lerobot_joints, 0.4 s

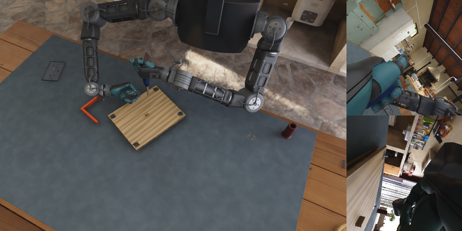R joints 30 81 -66 97 -19 84 -16, 335 -287 109, 33 90 -28, -91 39 17, 0, tips 18 38 106, 20 51 108, 6 44 67, -10 42 60. L joints 33 3 -62 110 72 -32 57, 268 -283 338, -67 -74 3, -74 67 -4, 0, tips 54 -100 78, 22 -39 75, 5 -39 76, -11 -36 74. Torso joints 317. Base. Camera 1037 94 1172, -52 -15 -84, -27 96 0
{"right_j1.pos": 29.6, "right_j2.pos": 80.8, "right_j3.pos": -66.4, "right_j4.pos": 97.1, "right_j5.pos": -19.5, "right_j6.pos": 83.7, "right_j7.pos": -16.0, "right_grip.pos": 0, "right_thumb_x.pos": 17.7, "right_thumb_y.pos": 38.3, "right_thumb_z.pos": 105.9, "right_index_x.pos": 19.8, "right_index_y.pos": 50.8, "right_index_z.pos": 107.9, "right_middle_x.pos": 6.4, "right_middle_y.pos": 44.0, "right_middle_z.pos": 67.3, "right_ring_x.pos": -9.7, "right_ring_y.pos": 41.5, "right_ring_z.pos": 59.5, "left_j1.pos": 32.7, "left_j2.pos": 2.6, "left_j3.pos": -62.1, "left_j4.pos": 109.7, "left_j5.pos": 72.5, "left_j6.pos": -31.9, "left_j7.pos": 56.9, "left_grip.pos": 0, "left_thumb_x.pos": 54.1, "left_thumb_y.pos": -99.8, "left_thumb_z.pos": 77.9, "left_index_x.pos": 21.9, "left_index_y.pos": -39.1, "left_index_z.pos": 75.2, "left_middle_x.pos": 4.7, "left_middle_y.pos": -38.9, "left_middle_z.pos": 76.0, "left_ring_x.pos": -11.1, "left_ring_y.pos": -36.3, "left_ring_z.pos": 74.0, "t1.pos": 316.8, "forward.pos": 0.0, "left.pos": 0.0, "turn_left.pos": 0.0}

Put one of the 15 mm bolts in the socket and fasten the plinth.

{"right_j1.pos": 30.8, "right_j2.pos": 78.2, "right_j3.pos": -64.9, "right_j4.pos": 101.1, "right_j5.pos": -23.8, "right_j6.pos": 83.7, "right_j7.pos": -20.8, "right_grip.pos": 0, "right_thumb_x.pos": 17.4, "right_thumb_y.pos": 40.3, "right_thumb_z.pos": 105.0, "right_index_x.pos": 19.9, "right_index_y.pos": 48.2, "right_index_z.pos": 106.3, "right_middle_x.pos": 6.3, "right_middle_y.pos": 44.0, "right_middle_z.pos": 67.2, "right_ring_x.pos": -9.6, "right_ring_y.pos": 41.5, "right_ring_z.pos": 59.4, "left_j1.pos": 32.9, "left_j2.pos": 2.6, "left_j3.pos": -62.1, "left_j4.pos": 109.7, "left_j5.pos": 72.2, "left_j6.pos": -32.2, "left_j7.pos": 57.2, "left_grip.pos": 0, "left_thumb_x.pos": 53.9, "left_thumb_y.pos": -99.8, "left_thumb_z.pos": 77.9, "left_index_x.pos": 22.4, "left_index_y.pos": -40.5, "left_index_z.pos": 70.5, "left_middle_x.pos": 4.8, "left_middle_y.pos": -41.5, "left_middle_z.pos": 71.3, "left_ring_x.pos": -11.2, "left_ring_y.pos": -37.4, "left_ring_z.pos": 70.9, "t1.pos": 316.9, "forward.pos": 0.0, "left.pos": 0.0, "turn_left.pos": 0.0}
